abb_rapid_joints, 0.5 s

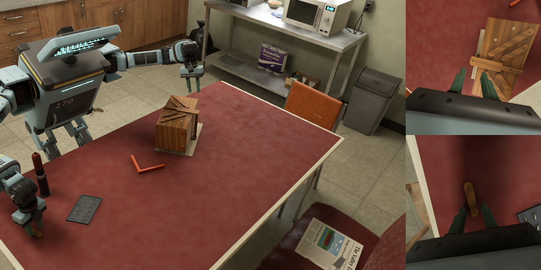R joints 116 58 -99 72 92 -77 -2, 568 -480 32, 0 0 -100, -26 97 0, 35. L joints 122 63 -62 93 85 -107 -34, 540 428 303, 25 0 -97, -85 -48 -22, 34. Torso joints 361. Base. Camera 1565 -770 1174, -50 64 -59, 74 66 8
T_ROB_R: MoveAbsJ [115.7,58.3,-99.4,71.8,91.9,-76.6,-1.5], vmax, fine, tool0;
T_ROB_R: g_MoveTo 34.7;
T_ROB_L: MoveAbsJ [122.3,63.4,-62.0,93.1,85.3,-107.0,-33.8], vmax, fine, tool0;
T_ROB_L: g_MoveTo 34.2;
Set_torso [360.6];
Set_base [0.0,0.0,0.0];

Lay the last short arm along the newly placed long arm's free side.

T_ROB_R: MoveAbsJ [114.6,59.0,-99.4,72.5,91.5,-75.5,-1.0], vmax, fine, tool0;
Set_base [0.0,0.1,0.0];
